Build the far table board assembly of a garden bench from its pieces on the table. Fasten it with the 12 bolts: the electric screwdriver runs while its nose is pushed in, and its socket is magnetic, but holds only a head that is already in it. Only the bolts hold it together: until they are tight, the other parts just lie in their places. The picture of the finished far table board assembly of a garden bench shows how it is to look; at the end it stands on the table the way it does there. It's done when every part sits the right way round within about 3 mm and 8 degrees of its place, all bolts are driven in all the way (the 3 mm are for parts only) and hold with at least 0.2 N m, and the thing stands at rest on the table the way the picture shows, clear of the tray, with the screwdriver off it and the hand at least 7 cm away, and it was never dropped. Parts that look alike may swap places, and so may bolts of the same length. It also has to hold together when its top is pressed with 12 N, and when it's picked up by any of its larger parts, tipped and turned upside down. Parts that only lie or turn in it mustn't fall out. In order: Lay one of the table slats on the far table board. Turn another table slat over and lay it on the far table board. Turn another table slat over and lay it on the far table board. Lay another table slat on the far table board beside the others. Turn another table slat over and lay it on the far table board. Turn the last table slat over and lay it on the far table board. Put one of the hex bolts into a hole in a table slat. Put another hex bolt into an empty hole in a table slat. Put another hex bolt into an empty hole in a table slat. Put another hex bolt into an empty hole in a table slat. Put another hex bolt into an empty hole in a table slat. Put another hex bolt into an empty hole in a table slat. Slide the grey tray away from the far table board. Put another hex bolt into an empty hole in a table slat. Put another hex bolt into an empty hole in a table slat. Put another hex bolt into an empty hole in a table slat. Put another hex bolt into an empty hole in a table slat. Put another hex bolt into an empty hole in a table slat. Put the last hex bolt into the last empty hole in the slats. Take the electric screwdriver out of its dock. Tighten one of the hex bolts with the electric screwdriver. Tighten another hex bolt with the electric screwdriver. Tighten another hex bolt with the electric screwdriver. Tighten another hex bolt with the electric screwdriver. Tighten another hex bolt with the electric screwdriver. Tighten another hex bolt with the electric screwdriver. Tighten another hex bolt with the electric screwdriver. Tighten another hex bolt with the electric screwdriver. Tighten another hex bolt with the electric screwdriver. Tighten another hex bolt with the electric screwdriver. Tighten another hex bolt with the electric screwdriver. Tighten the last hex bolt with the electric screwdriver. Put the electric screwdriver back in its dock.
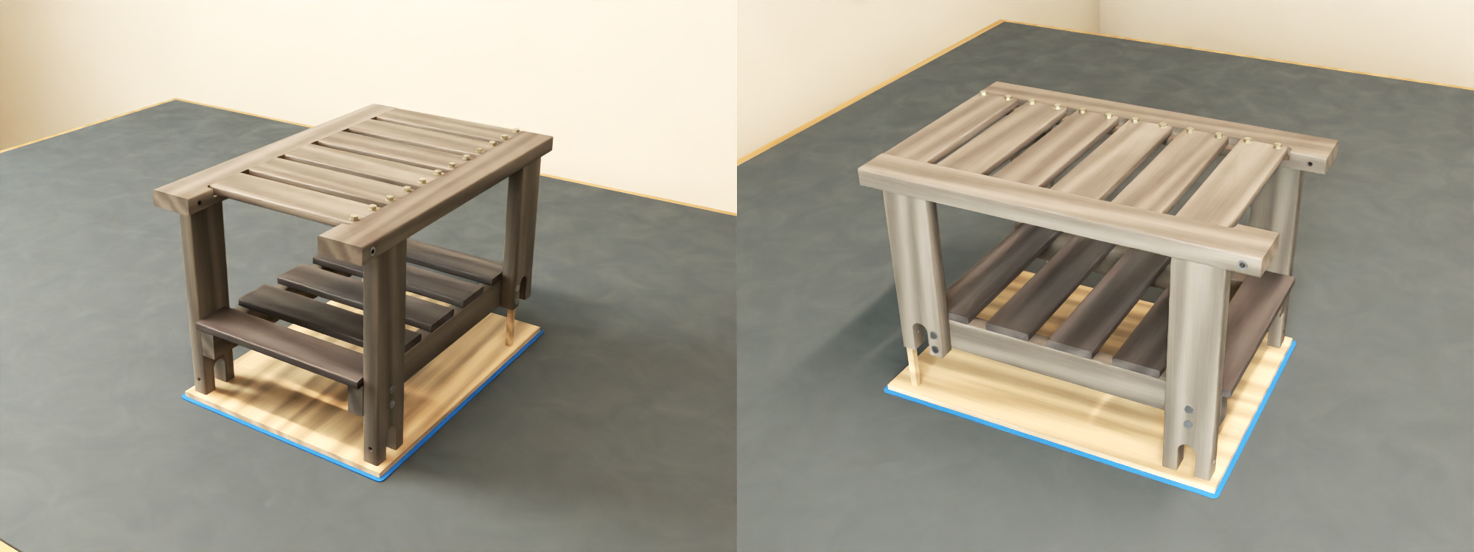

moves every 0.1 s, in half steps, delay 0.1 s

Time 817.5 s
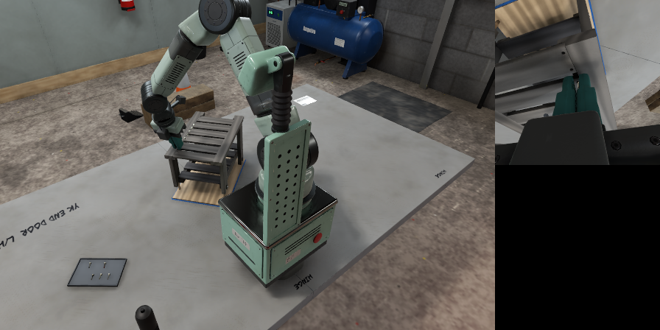C538 R436669493512595530406501535006e484554466

hold
hold
hold
hold
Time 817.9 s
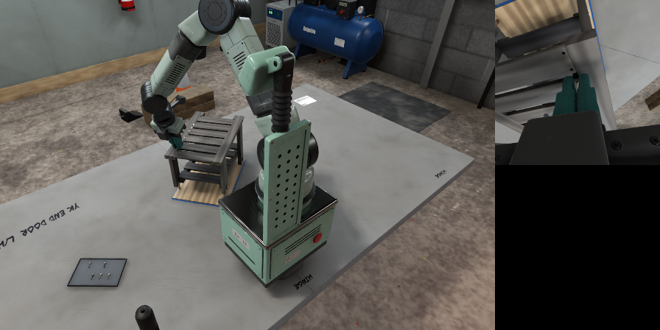C538 R436669493512594530406501535006e484554466

hold
R500498500
R500496500
R501492502
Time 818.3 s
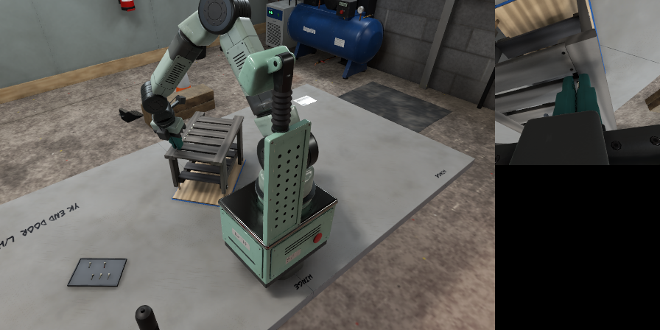C538 R436669493512594530406501535006e484554466

R501492502
R499494498
R497498492
R496498488
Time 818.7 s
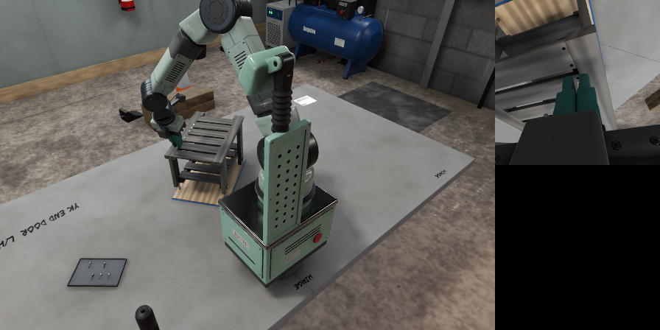C538 R436667494512594530406501535006e485554465

R497500490
hold
hold
hold
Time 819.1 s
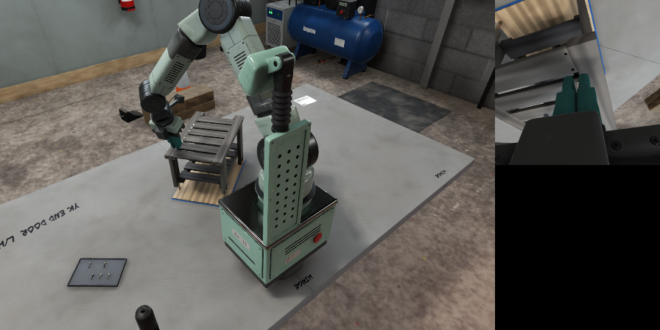C538 R435667492512594531406501535006e484553465

hold
Re494496489
hold
hold
hold
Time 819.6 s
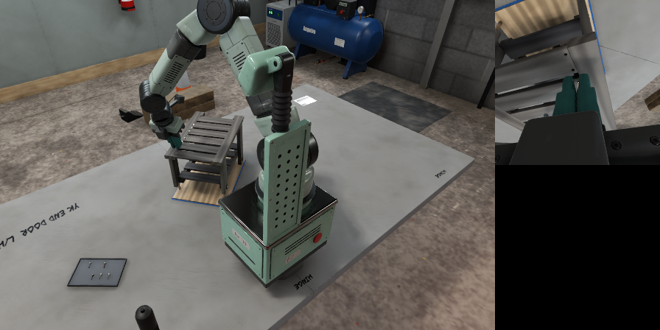C538 R435667492512594530406501535006e484553463

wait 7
R500500503
R502500506
R503502508
R502506506
R501508504
